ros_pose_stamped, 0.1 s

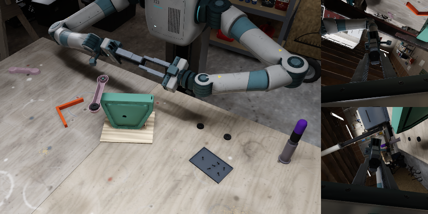R 479 88 278, 0 100 0, -50 0 -87, 31. L 480 107 279, 0 -100 0, 86 0 -50, 31. Base. Camera 1268 665 976, -61 -37 -70, -53 85 0
right_pose: {position: {x: 0.4789, y: 0.0882, z: 0.2782}, orientation: {x: -0.684, y: 0.183, z: 0.183, w: 0.682}}
right_gripper: {position: 0.0311}
left_pose: {position: {x: 0.4798, y: 0.1066, z: 0.2791}, orientation: {x: 0.351, y: 0.613, z: -0.614, w: 0.353}}
left_gripper: {position: 0.0311}
base: {forward: 0.0000, left: 0.0000, turn_left: 0.000}

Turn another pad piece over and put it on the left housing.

right_pose: {position: {x: 0.4787, y: 0.0880, z: 0.2780}, orientation: {x: -0.684, y: 0.183, z: 0.183, w: 0.682}}
right_gripper: {position: 0.0212}
left_pose: {position: {x: 0.4798, y: 0.1068, z: 0.2791}, orientation: {x: 0.352, y: 0.613, z: -0.613, w: 0.353}}
left_gripper: {position: 0.0501}
